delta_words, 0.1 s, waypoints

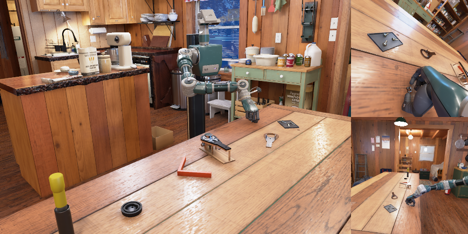R 430 560 1592, 0 100 0, 27 0 -96, 13, tips 18 27 107, 18 67 108, 7 43 74, -10 41 66, -21 39 60. Base. Camera 558, -1 30 95, 100 4 0

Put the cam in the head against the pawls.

R down 3 tipleft 1i500499500m500500500r500500499l500500500 B500500500
